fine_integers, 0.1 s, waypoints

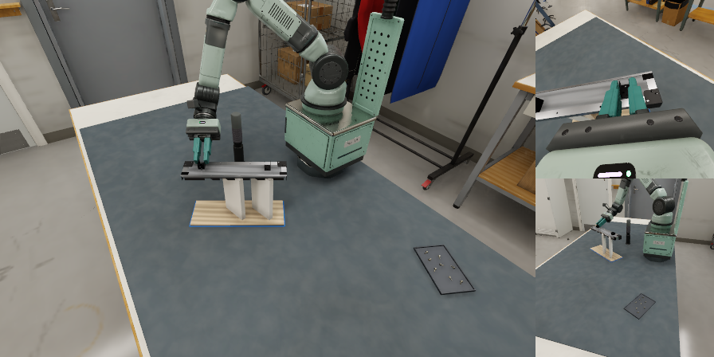R 486 -8 973, 47 73 -49, 84 -55 -1, 18. Camera 703 676 1482, -42 -64 -65, -84 55 0
48632,-809,97343,-20754,-11122,-12108,1764

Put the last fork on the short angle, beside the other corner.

48721,-820,96893,-20862,-11150,-12062,8
